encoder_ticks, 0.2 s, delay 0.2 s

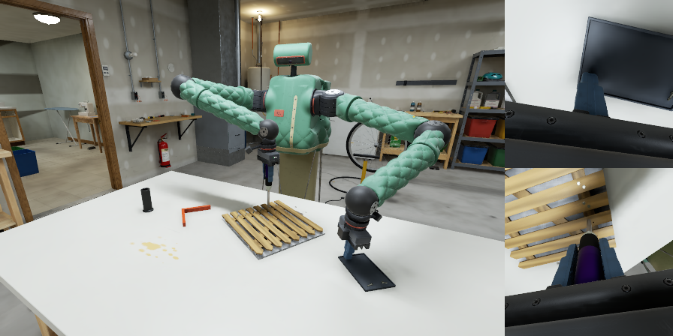R joints 101 17 -111 110 -86 69 -55, 628 115 171, -1 1 -100, -56 -83 0, 30. L joints 72 60 -89 86 -92 77 154, 795 486 22, -9 -8 -99, 79 60 -12, 0. Torso joints 676. Base. Camera 1536 539 539, -83 -46 -31, -48 88 0
3197,2236,789,3302,1074,2836,1425,30,2865,2725,1040,3028,1001,2928,3797,0,676,0,0,2048

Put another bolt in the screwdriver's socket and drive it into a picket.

3193,2235,786,3302,1069,2833,1426,19,2865,2725,1040,3028,1001,2929,3797,0,676,0,0,2048
